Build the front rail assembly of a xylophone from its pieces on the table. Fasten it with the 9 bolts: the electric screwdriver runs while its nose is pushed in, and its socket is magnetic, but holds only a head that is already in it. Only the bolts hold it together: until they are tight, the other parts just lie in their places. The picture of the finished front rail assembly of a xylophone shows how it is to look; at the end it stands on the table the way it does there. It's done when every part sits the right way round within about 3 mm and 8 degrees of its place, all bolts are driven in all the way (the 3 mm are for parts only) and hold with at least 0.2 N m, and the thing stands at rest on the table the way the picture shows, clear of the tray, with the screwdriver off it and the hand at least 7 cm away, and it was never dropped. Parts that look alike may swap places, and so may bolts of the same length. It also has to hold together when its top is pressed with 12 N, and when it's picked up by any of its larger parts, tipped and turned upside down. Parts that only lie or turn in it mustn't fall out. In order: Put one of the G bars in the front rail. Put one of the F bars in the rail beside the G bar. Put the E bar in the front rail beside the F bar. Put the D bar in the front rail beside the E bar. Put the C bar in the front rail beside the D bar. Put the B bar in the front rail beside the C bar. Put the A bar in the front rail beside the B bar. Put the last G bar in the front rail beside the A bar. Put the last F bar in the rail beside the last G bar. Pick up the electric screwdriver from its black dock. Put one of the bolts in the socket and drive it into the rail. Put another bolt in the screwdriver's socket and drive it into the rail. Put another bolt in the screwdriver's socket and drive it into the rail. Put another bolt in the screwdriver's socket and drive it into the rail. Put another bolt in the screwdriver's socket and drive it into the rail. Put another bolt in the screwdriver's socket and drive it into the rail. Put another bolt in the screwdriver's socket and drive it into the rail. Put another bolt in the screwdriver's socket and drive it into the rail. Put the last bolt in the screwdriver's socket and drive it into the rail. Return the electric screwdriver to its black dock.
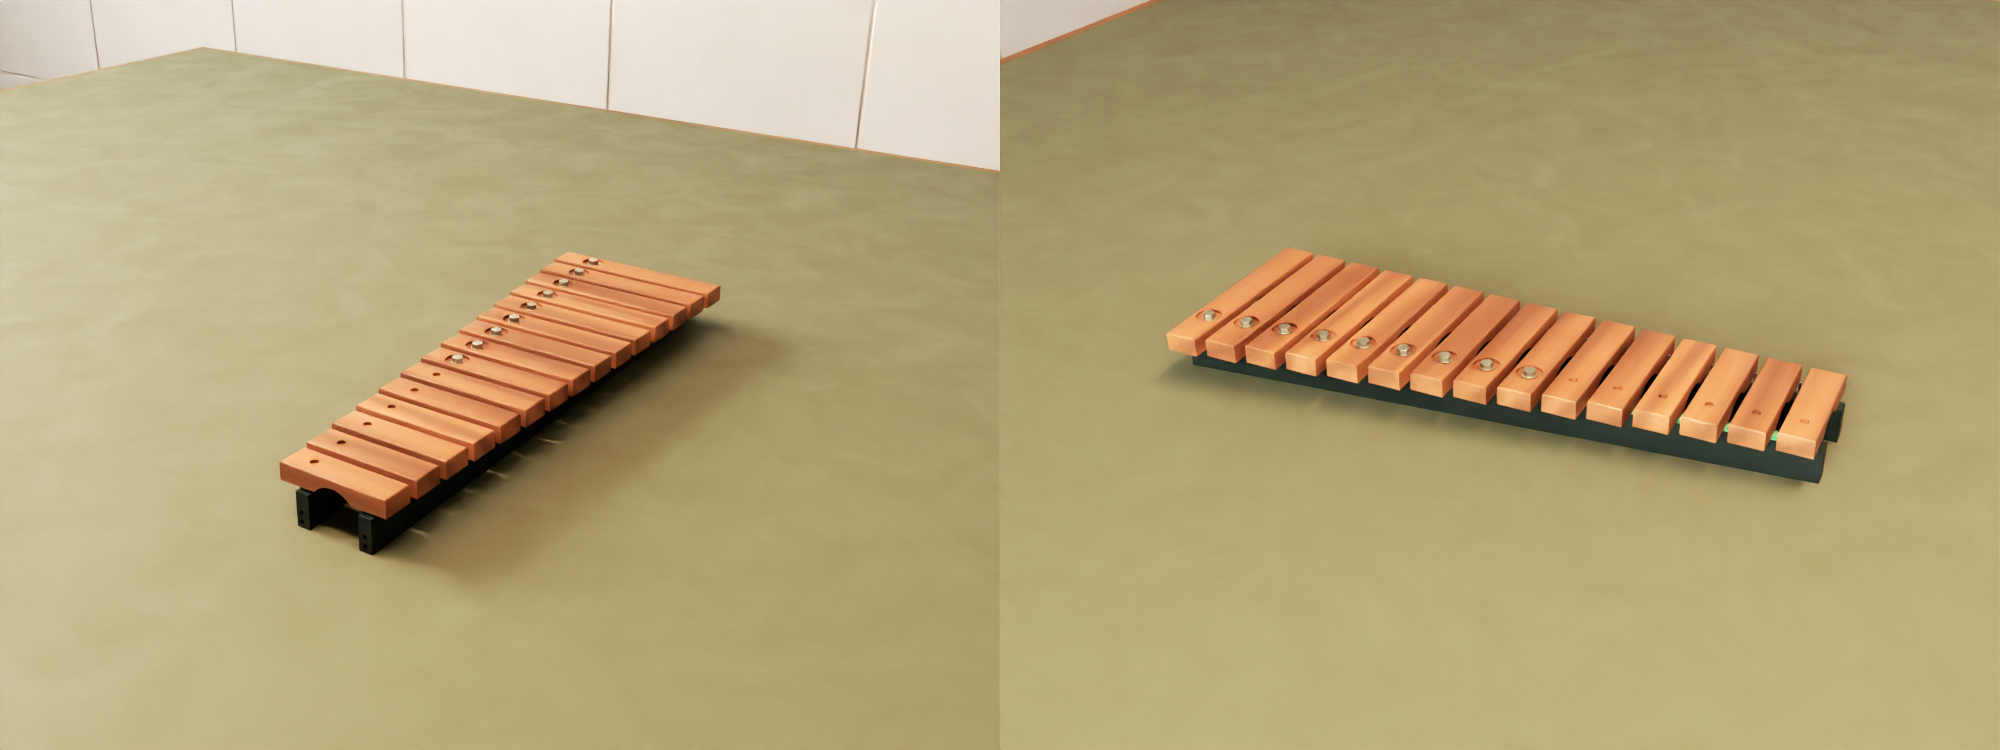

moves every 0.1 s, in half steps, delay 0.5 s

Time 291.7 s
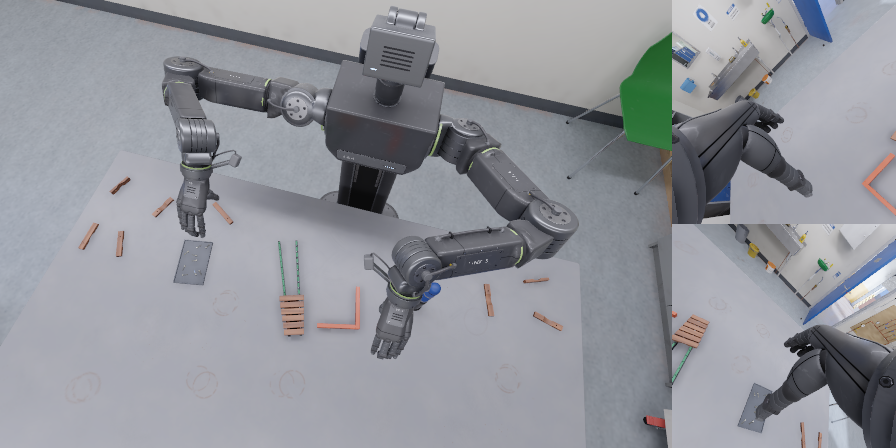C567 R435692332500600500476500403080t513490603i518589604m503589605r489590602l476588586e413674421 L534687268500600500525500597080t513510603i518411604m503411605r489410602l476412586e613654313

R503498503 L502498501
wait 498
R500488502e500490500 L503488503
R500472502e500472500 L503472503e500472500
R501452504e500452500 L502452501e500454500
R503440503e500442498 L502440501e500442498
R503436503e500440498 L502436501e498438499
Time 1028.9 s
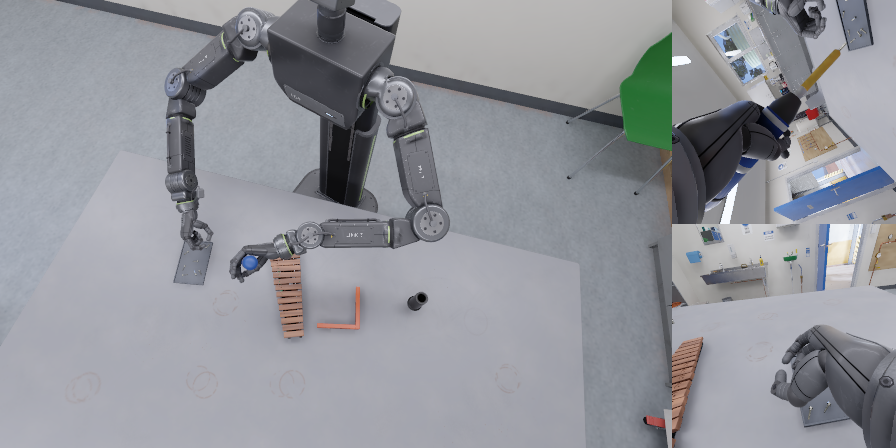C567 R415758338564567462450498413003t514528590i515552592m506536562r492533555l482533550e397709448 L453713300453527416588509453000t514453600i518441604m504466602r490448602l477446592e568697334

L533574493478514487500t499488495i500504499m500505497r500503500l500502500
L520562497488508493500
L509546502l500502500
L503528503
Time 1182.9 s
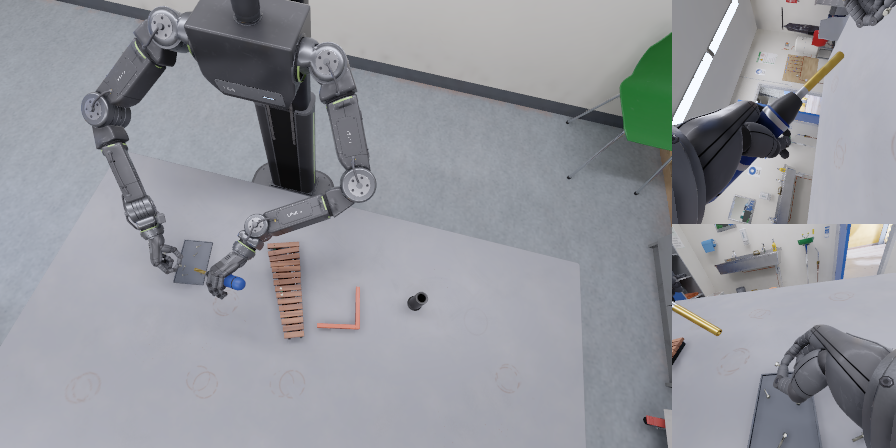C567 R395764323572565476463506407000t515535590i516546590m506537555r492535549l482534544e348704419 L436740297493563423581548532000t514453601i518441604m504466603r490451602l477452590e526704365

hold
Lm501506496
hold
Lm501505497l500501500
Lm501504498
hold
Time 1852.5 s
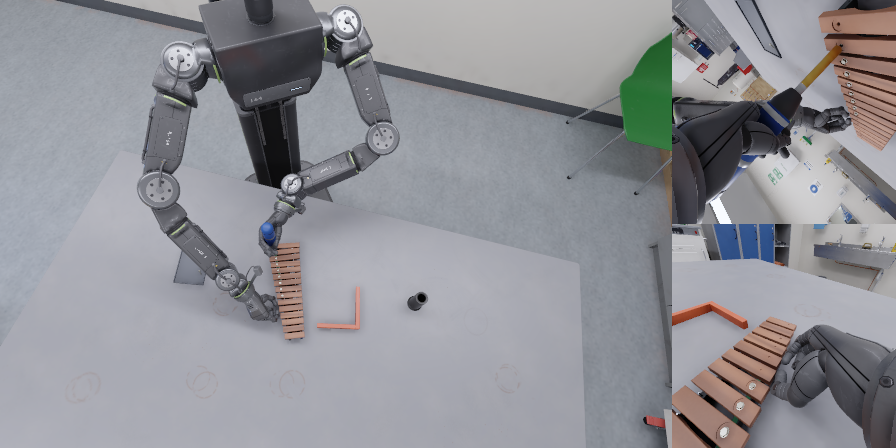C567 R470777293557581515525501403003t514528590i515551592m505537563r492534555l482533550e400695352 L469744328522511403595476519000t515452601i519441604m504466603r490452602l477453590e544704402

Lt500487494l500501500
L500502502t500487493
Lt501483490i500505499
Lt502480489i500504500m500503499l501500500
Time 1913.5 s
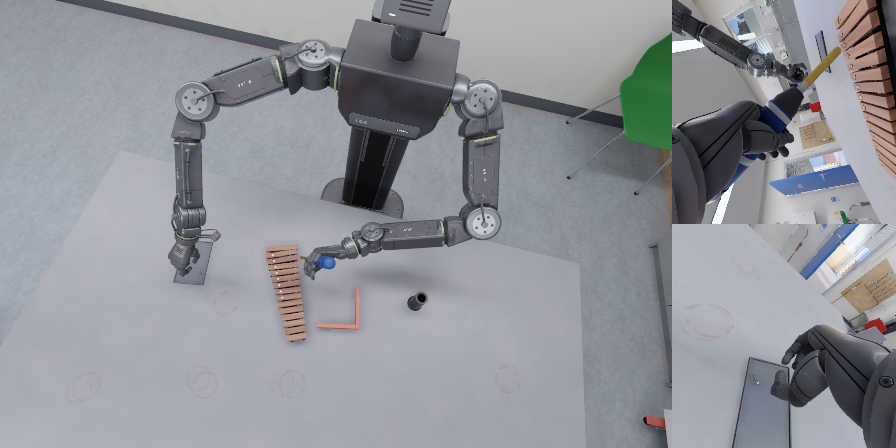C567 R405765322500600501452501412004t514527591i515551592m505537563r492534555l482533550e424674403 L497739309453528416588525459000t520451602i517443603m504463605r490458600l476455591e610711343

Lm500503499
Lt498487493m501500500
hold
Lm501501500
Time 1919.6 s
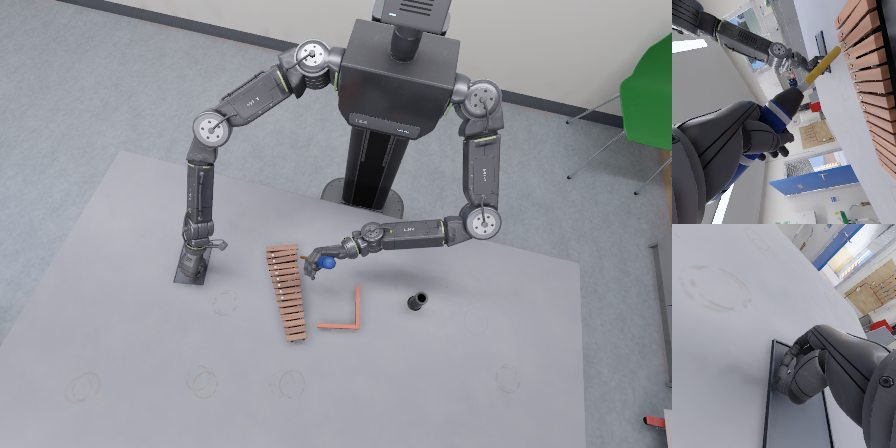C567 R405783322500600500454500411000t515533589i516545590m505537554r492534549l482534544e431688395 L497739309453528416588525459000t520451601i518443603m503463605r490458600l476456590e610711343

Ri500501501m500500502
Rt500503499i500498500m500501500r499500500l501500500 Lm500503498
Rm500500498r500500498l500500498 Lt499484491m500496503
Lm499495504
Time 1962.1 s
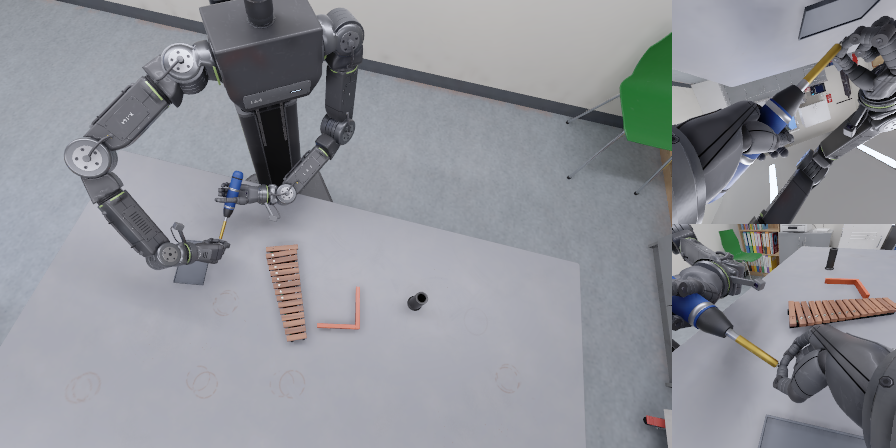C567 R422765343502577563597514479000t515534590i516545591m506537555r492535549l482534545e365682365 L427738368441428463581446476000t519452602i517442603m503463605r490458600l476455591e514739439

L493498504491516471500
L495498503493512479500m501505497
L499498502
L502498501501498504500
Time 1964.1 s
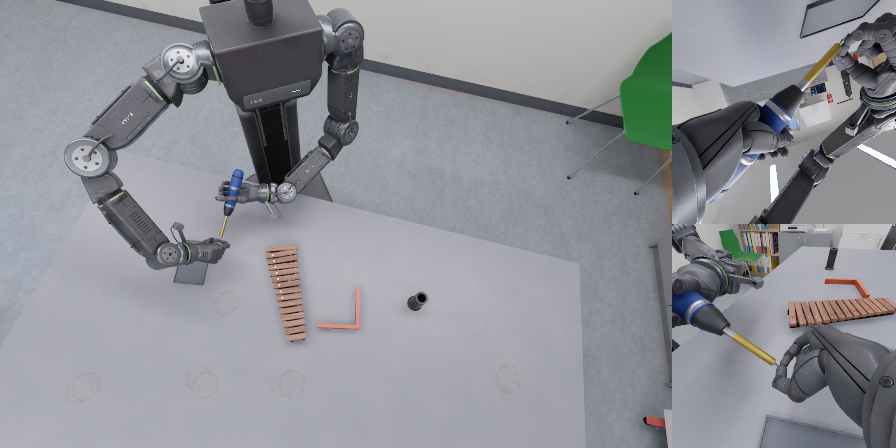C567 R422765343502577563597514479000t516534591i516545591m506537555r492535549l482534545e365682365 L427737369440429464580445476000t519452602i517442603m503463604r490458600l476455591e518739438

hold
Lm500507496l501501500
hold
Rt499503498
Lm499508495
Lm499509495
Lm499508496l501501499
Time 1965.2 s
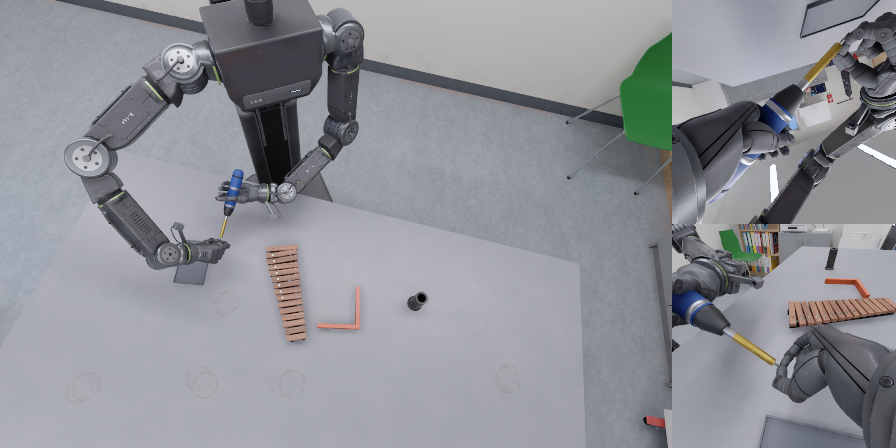C567 R422765343502577563597514479000t516534590i516545591m506537555r492535549l482534545e365682365 L427737369440429464580445476000t520452602i517443603m505464604r490458600l476456591e518739438

Ri501497498 Li500507499
Lm501505497
Lm501501500
Ll500501500
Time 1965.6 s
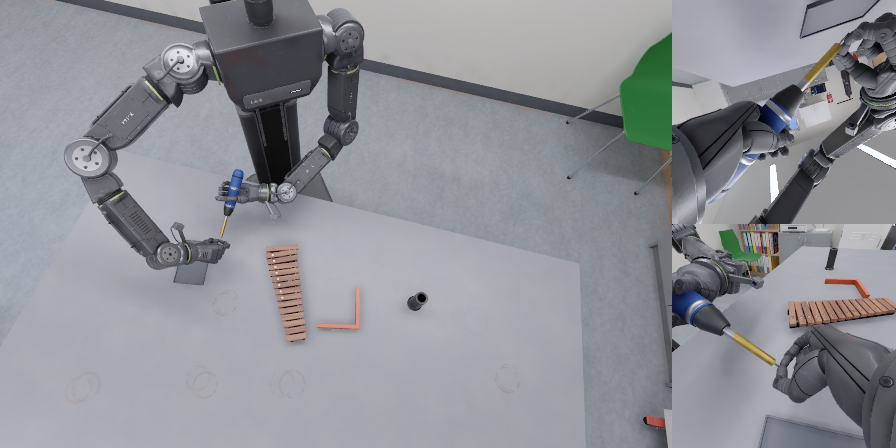C567 R422765343502577563597514479000t515534590i516545591m506537555r492535549l482534545e365682365 L427737369440429464580445476000t520452602i517443603m504462605r490458600l477456590e518739438

Lm500505498
hold
Ll500499500
Li501508498m501503499
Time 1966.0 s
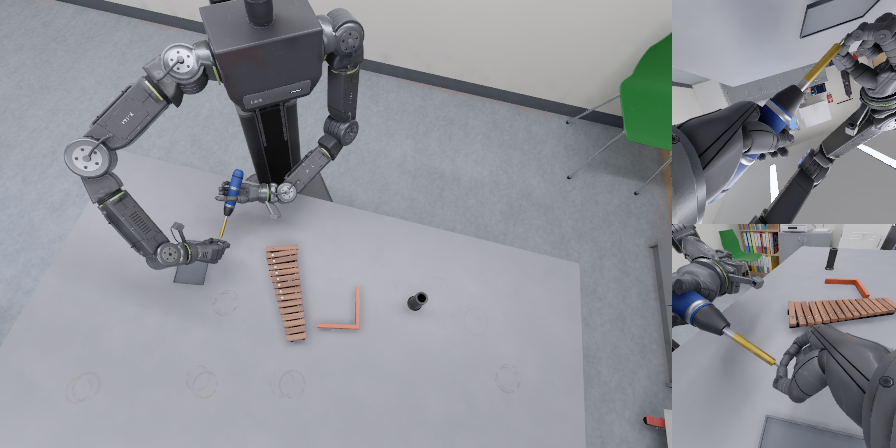C567 R422765343502577563597514479000t515534590i516545591m506537555r492535549l482534545e365682365 L427737369440429464580445476000t519452602i517443603m503464604r490458600l477456590e518739438

Lm501502499
Ll500501500
Li500507499m501505498
hold
Lm500506497
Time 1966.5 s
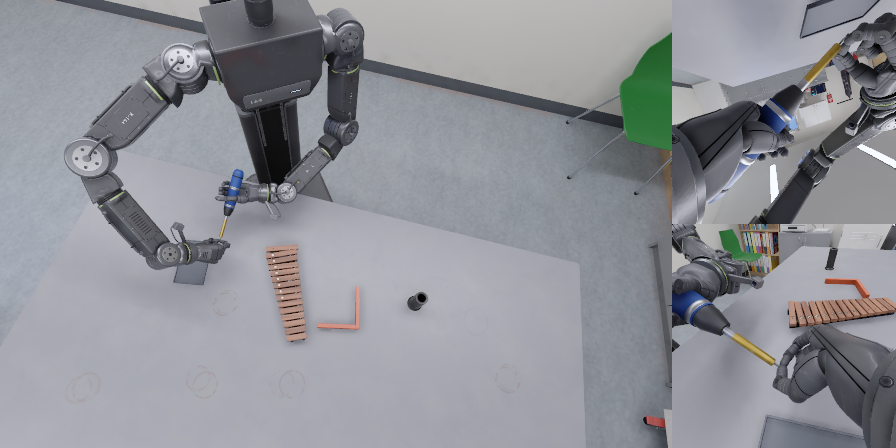C567 R422765343502577563597514479000t515534590i516545591m506537555r492535549l482534545e365682365 L427737369440429464580445476000t519452602i517443603m503463605r490458600l476456590e518739438

Lm500509495l501500500
Lm500508495
Lm501501500
Li500508498l500501500
Lm500502500
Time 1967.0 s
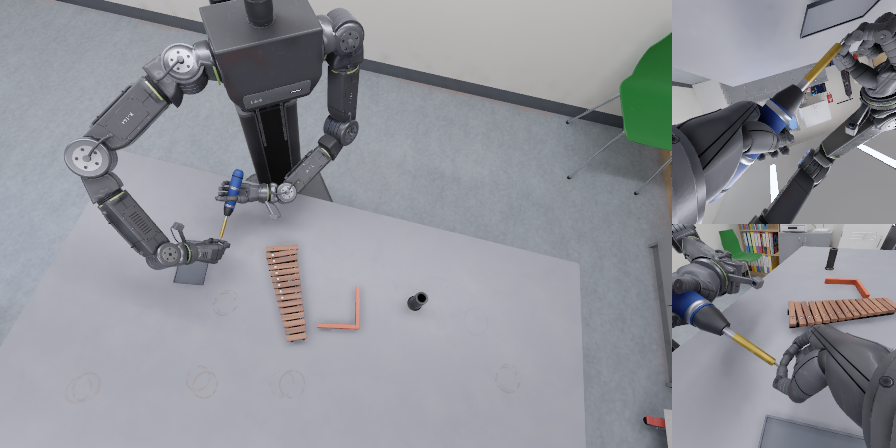C567 R422765343502577563597514479000t515534590i516545591m506537555r492535549l482534545e365682365 L427737369440429464580445476000t520452602i517442603m505462606r490458600l476456590e518739438

Lm500506497
Ll501500500
Li500507499m501504498
Lm501501500
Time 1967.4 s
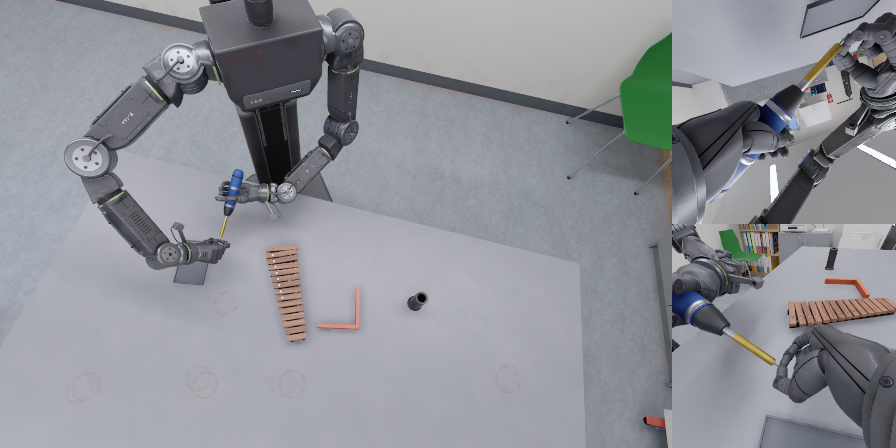C567 R422765343502577563597514479000t515534590i516545591m506537555r492535549l482534545e365682365 L427737369440429464580445476000t520452602i517442603m504463605r490458600l476455590e518739438

Ll500501500
Lm501503499
Lm501506497
Ll501500500
hold
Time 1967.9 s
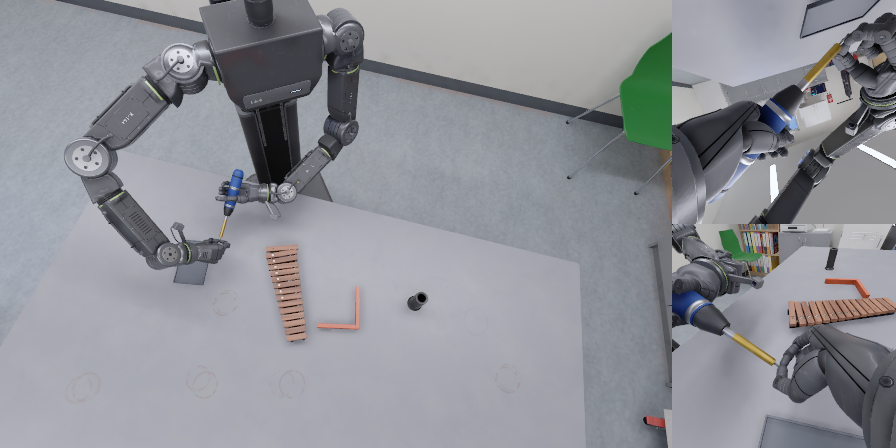C567 R422765343502577563597514479000t515534590i516545591m506537555r492535549l482534545e365682365 L427737369440429464580445476000t519452602i517443603m503463605r490458600l476455591e518739438

hold
Lm501504498l500501500
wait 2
Lm500505497
Lm500506497
Lm500505498
Lm501501500
Lm501500501
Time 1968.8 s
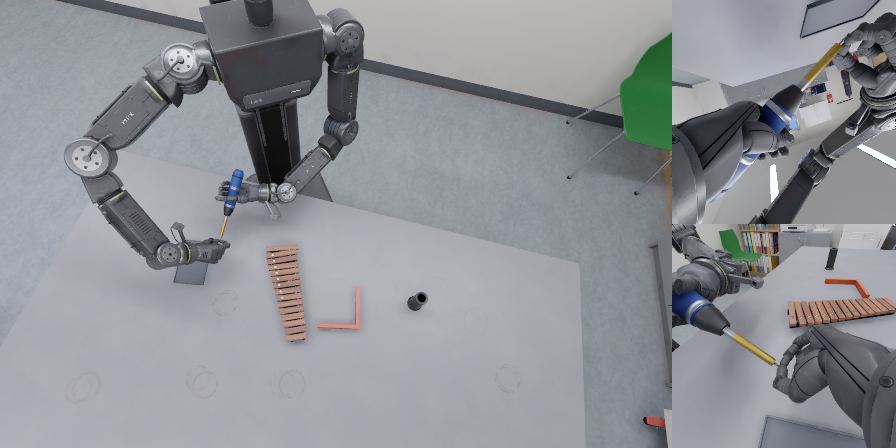C567 R422765343502577563597514479000t515534590i516545591m506537555r492535549l482534545e365682365 L427737369440429464580445476000t520452602i517442603m504463605r490458600l476455591e518739438

hold
Lm501505497l501500500
Lm501508496
hold
Lm500506497l501501499
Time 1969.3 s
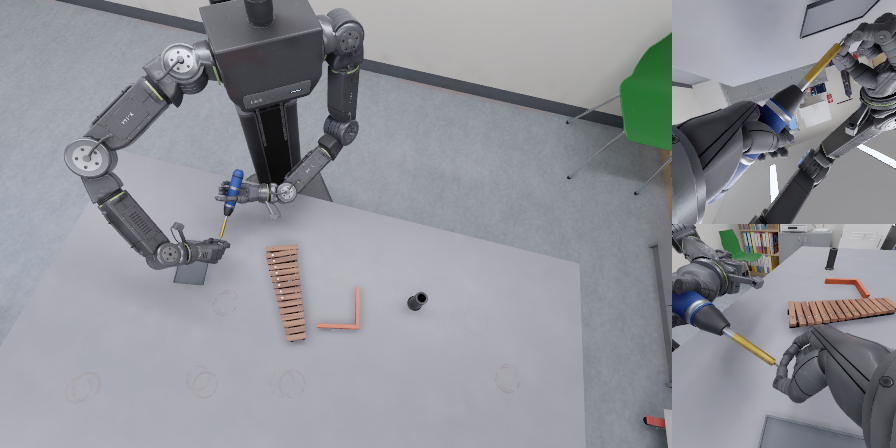C567 R422765343502577563597514479000t515534590i516545591m506537555r492535549l482534545e365682365 L427737369440429464580445476000t519452602i517442603m503463605r490458600l475455591e518739438

hold
Lm500504498
Lm501500500l501501500
Lm501500501
Lm501501500l500501500
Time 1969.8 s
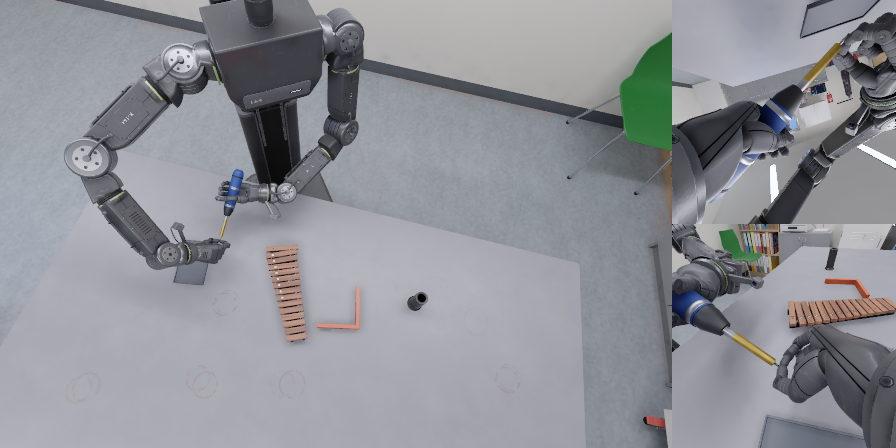C567 R422765343502577563597514479000t515534590i516545591m506537555r492535549l482534545e365682365 L427737369440429464580445476000t520452602i517443603m504463605r490458600l476455591e518739438

Lm501505498
Lm501508496
hold
Lm501506497
hold
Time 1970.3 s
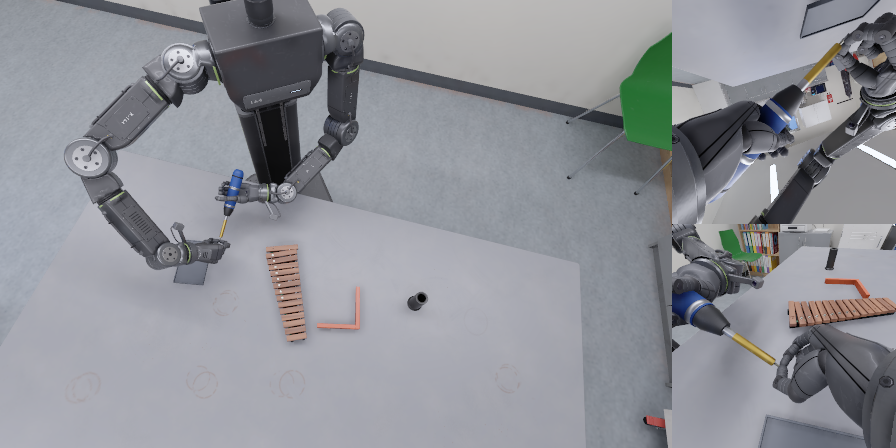C567 R422765343502577563597514479000t515534590i516545591m506537555r492535549l482534545e365682365 L427737369440429464580445476000t519452602i517442603m503462605r490458600l477456590e518739438

Lm500506497
Lm499509494l501500500
Lt500482490m499511493
Lm499509494
Lm500503500
Lt499484491i500508498m500498502l500501500
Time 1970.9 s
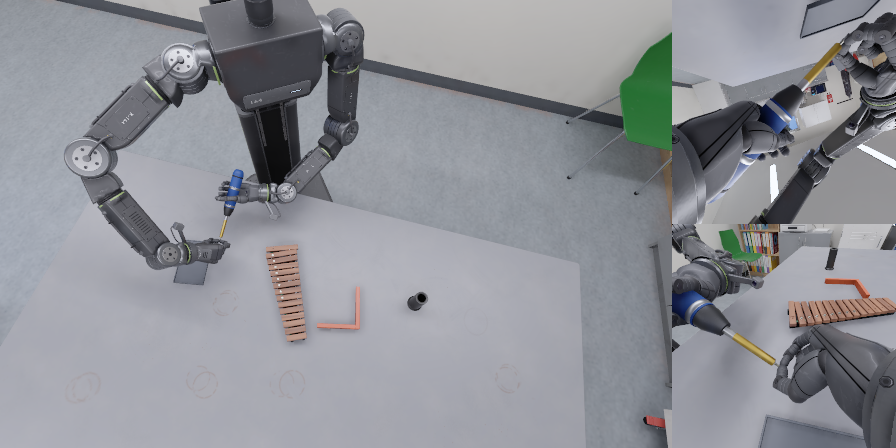C567 R422765343502577563597514479000t515534590i516545591m506537555r492535549l482534545e365682365 L427737369440429464580445476000t520452602i517443603m505462605r490458600l476456590e518739438

R501500504t500502499 Lt499485492m500499502
Rt500501499i500499499 Lm500504498
Rt500499500i500501500 Lm500506497
Ll501500500
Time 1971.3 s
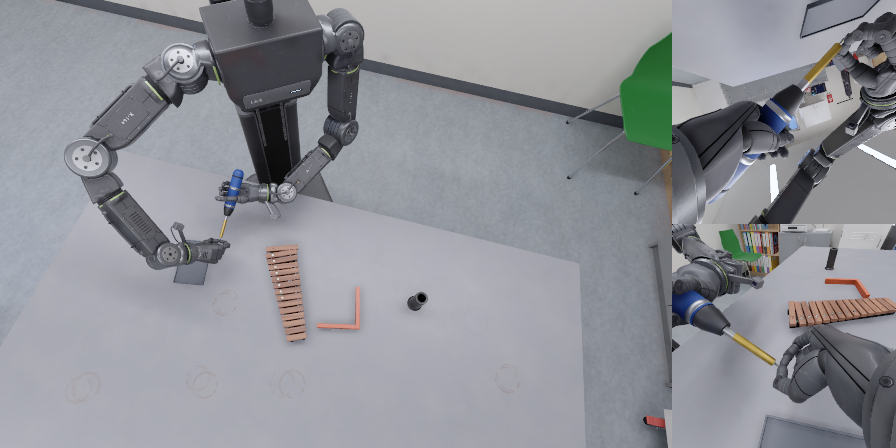C567 R422765343502577563597514479000t515534590i516545591m506537555r492535549l482534545e365682365 L427737369440429464580445476000t520451601i517443603m504466602r490458600l477456590e518739438

Lm500503499
Rt500499500i500501500 Lm501499501
Rt500497500i500503500 Ll500501500
Rt500496500i500503500 Lm501501500
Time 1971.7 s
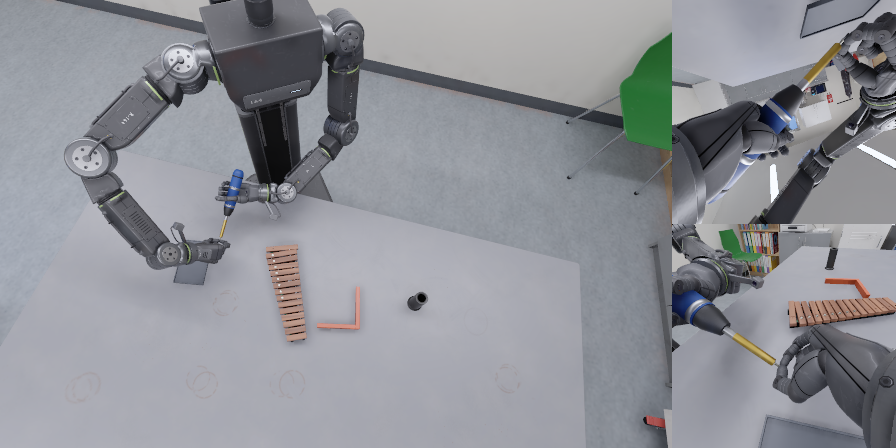C567 R422765344502577563597514479000t515534590i516545591m506537555r492535549l482534545e365682365 L427737369440429464580445476000t520451601i517443603m504462605r490458600l476456591e518739438

Rm500500502r500500502l500500501 Li501507499m501506497
Ri499502500m500500504l500500502 Lm501508496l500500499
Rm500500505l500500503
R502498500t500499500m500500505r500500502 L502494508l501500500
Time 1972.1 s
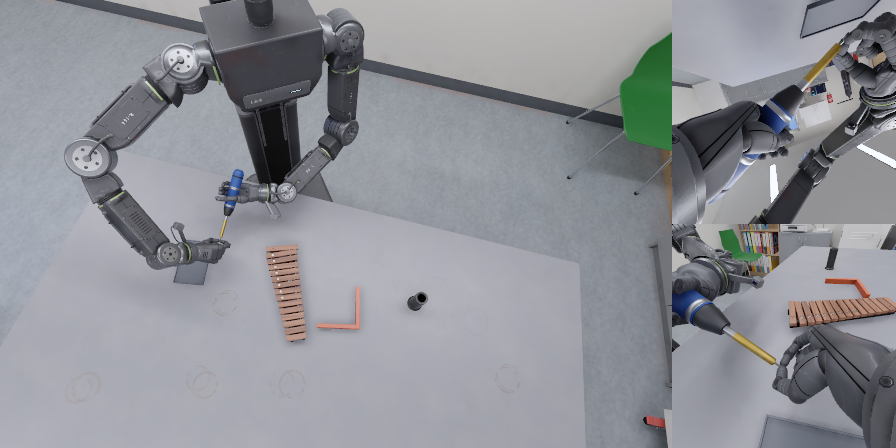C567 R422765344502577563597514479000t515533590i516546591m506537555r492535549l482534545e365682365 L427737369440429464580445476000t520451601i517443603m503462606r490458600l477455591e518739438

R501496498 L506490515m500507496l501501500
R499492490r500500502l500500501 L511474520504500499500
R500484484496502501500l500500501 L517456518508500498500
R504474493486508503500m499500501r500500502 L524430504515502494500m500501500
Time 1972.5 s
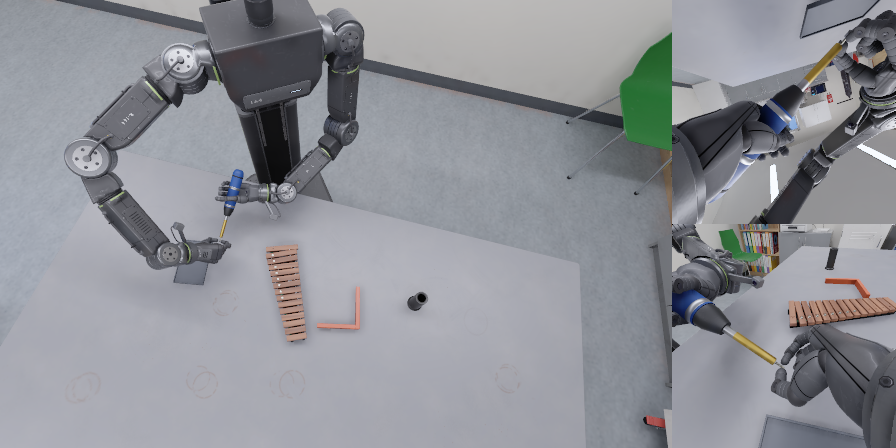C567 R422765344502577563597514479001t515530590i516550591m506537558r492535551l482534546e365682365 L427737369440429464580445476000t520451602i518442603m504463605r490458600l476456590e518739438

R512464515476516504500l500500501 L525406483522502490500i500508498m500499501
R522462528466522505500r500499502l501499502 L528388464530502488500
R532466527461526502500 L532382455536502487500m501503499
R544476503461526502500 L535386452538502488500m501505497
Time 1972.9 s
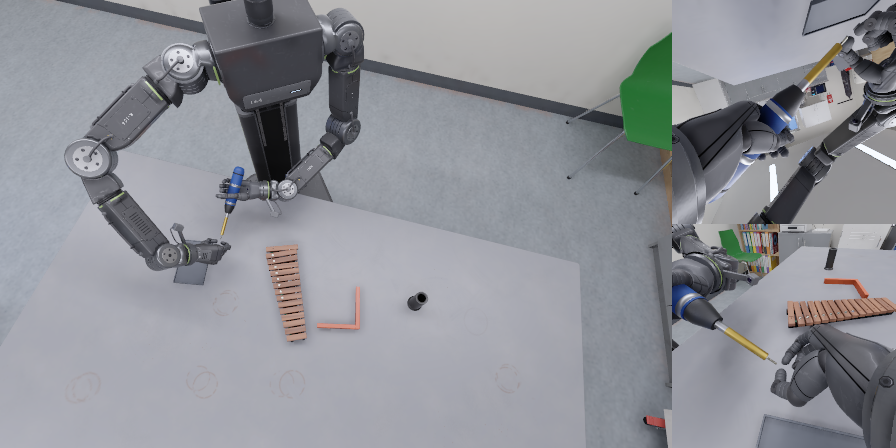C567 R422765342503577563597514478002t515529590i515550591m506537562r492535553l482534548e365682365 L428735371439429463580445475000t520451602i518442603m503464604r490458600l476456590e519739439

R556486477461526502500t499499500i499501500e498484500 L538396449542504487500m501506497e593368371
R567498446461526502500 L540416446542504485500
R574508425463524501500 L541438444544504485500
R574516409467522500500 L543468443543502483500m500506497
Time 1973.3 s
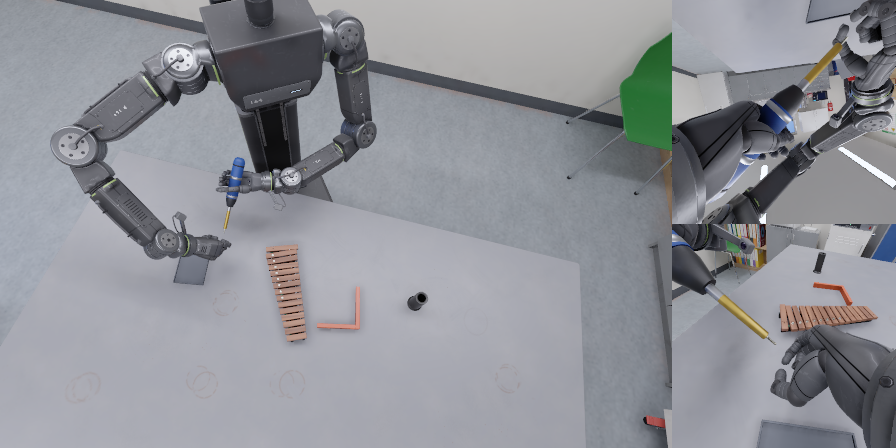C567 R423760343505584554594514470002t515529590i515550591m505537562r492535554l482534549e360677369 L431722368436437456577444468000t520451602i518443603m503462605r490458600l476456590e532735432

R574520401469518502500e573512432 L541494444544502485500
R572524395473516501500 L543522442542502485500
R574528392474516503500 L541546442542504485500m500506497
R571532389476516502500 L541570444541504483500
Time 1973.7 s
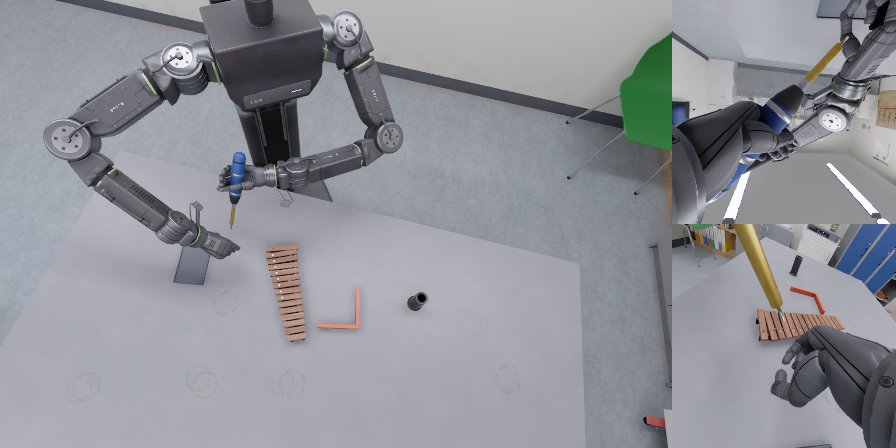C567 R434759337510595529587505451003t514528590i515551591m505537562r492534555l483533550e358674371 L438704358430457443571448452000t520451602i518443603m504463605r490458600l476456590e548715411

R568534388476516502500 L540590446541502483500m500505498
R564534387478514504500 L538600449539502484500i499508498m500499501
R559538392480514503500 L535604452538502486500m500498502
R548546415484510502500 L527594462530502488500m500501500
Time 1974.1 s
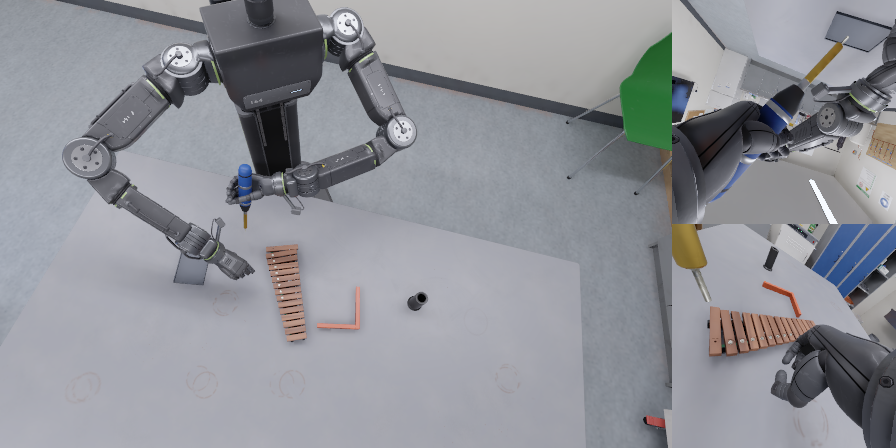C567 R446762320512599511581497442003t514528590i515551591m505537562r492534555l483533550e369676361 L445705347426479436566456438000t520451602i518443603m505463604r490458600l476456590e554700403

R532556446488508501500 L517580477521500493500m501505497
R523552476 L508560490
R517540494 L501542498
R515524500 L499524502501500498500m501503499
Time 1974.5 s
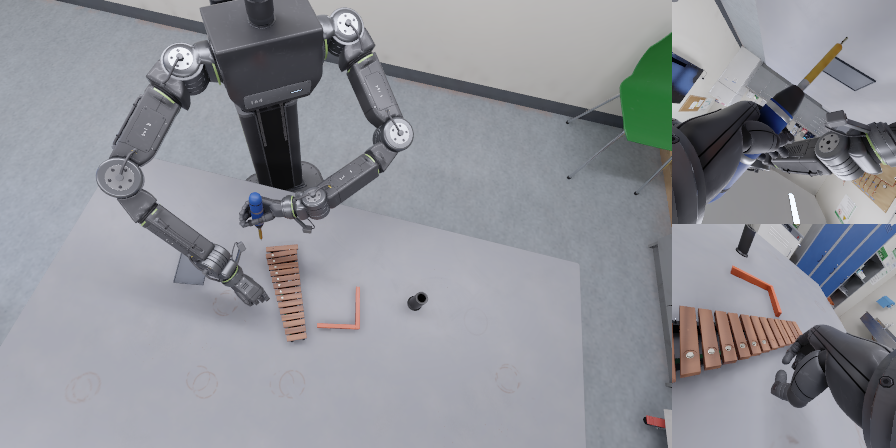C567 R458768300511599498576490436003t514528590i515551591m505537562r492534555l483533550e384684353 L452721337424501436561467428000t520451602i518443603m503462605r490458600l476456590e551700401

Lm501502500
hold
Lm501505497
Lm501507496
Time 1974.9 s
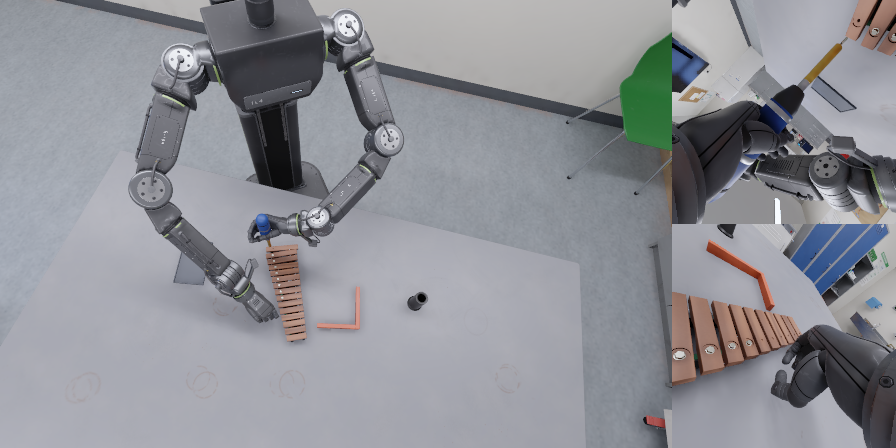C567 R464777291511599492574487434003t514528590i515551591m505537562r492534555l483533550e398690350 L454736333423511437559473424000t520451602i517443603m503463604r490458600l476456590e545703400

Lm500507496
Lm500508496
Lm499510494
Lm499509495
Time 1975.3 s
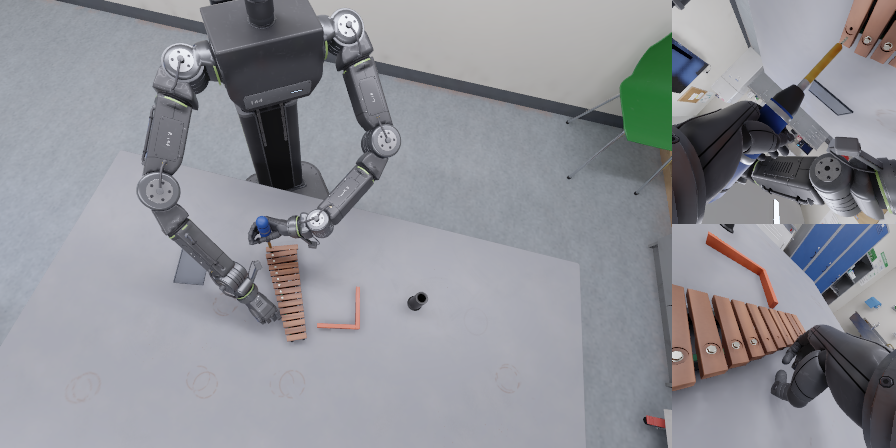C567 R466780290511599492574486434003t514528590i515551591m505537562r492534555l483533550e402693350 L454738333423512437559473424000t520451602i517443603m504461606r490458600l476456590e544705400

Lm500502499
Lm500499501
hold
Lm500503499
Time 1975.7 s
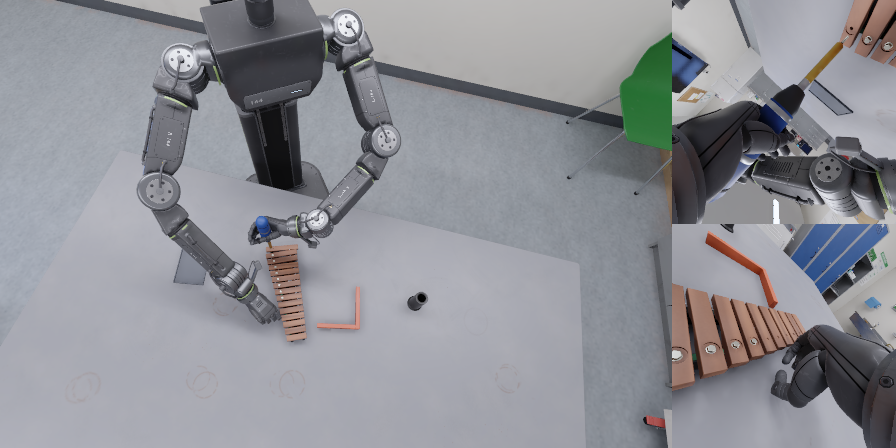C567 R466780290510599491574486434003t514528590i515551591m505537562r492534555l483533550e402693350 L454738333423512437559473424000t520452602i517443603m504464604r490458600l476456590e544705400

Lm500505498
hold
Lm501502499
Lm501499501
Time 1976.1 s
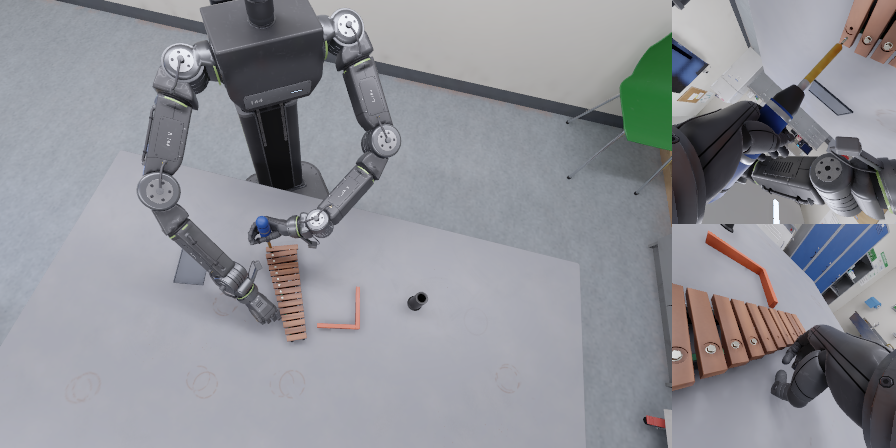C567 R466780290510599491574486434003t514528590i515551591m505537562r492534555l483533550e402693350 L454738333423512437559473424000t520452602i517443603m504463604r490458600l477456590e544705400

Lm501500501
Lt499484491m500505498
Lm501508496
Lm501507496
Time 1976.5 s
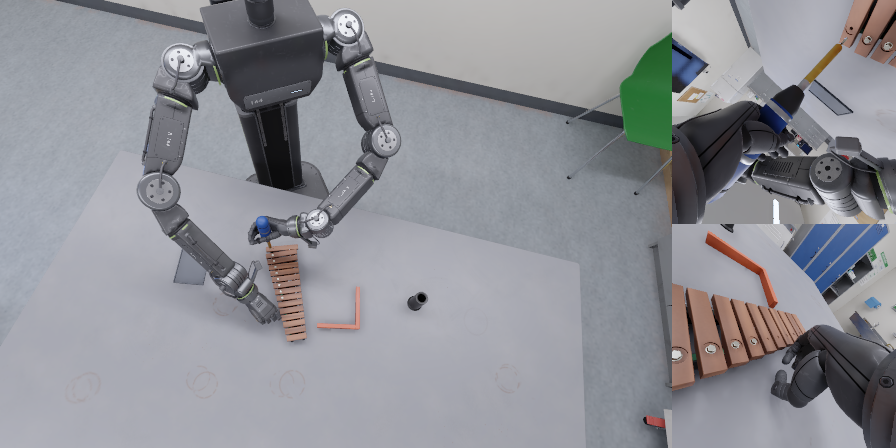C567 R466780290510599491574486434003t514528590i515551591m505537562r492534555l483533550e402693350 L454738333423512437559473424000t520452602i517443603m503463604r490458600l476456590e544705400

Lt499485492m501501500
Lm501499501
Lm501500500l499500500
Lm501505497
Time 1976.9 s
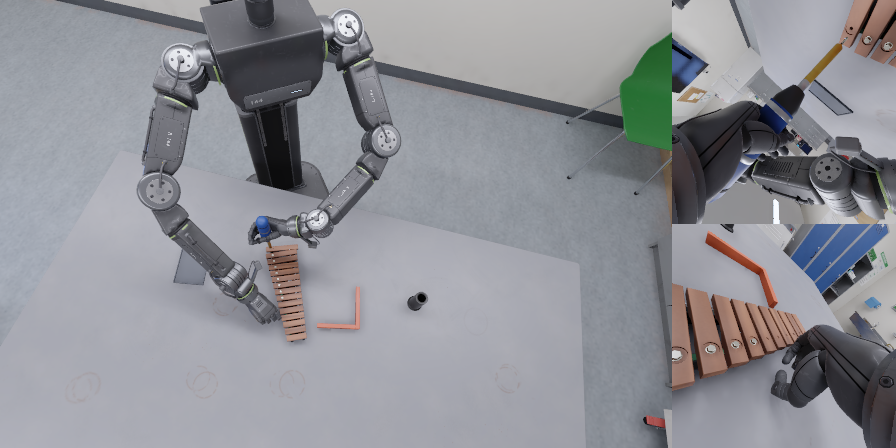C567 R466780290510599491574486434003t514528590i515551591m505537562r492534555l483533550e402693350 L454738333423512437559473424000t520451601i517443603m502462606r490458600l476456590e544705400

Lm501508496
hold
Lm500504498l501500500
Lm501500500
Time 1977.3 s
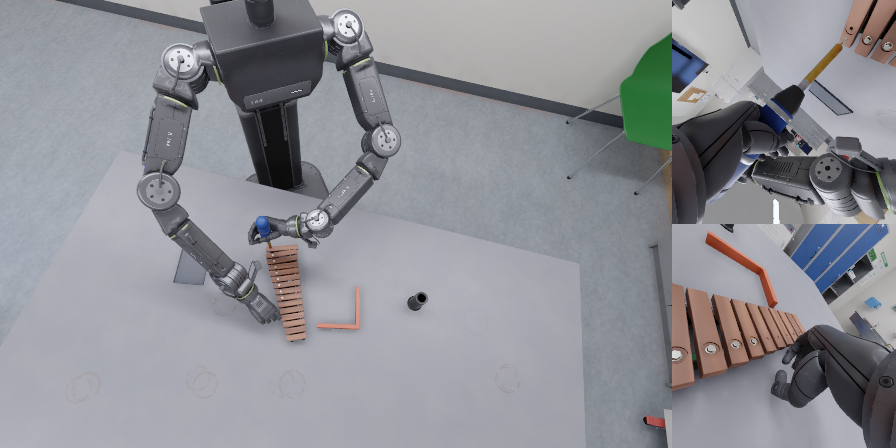C567 R466780290510599491574486434003t514528590i515551591m505537562r492534555l483533550e402693350 L454738333423512437559473424000t520451601i517443603m503462606r490458600l476456590e544705400

Lm501499501
Lm501500500
Lm501506497
Li501507499m501508496
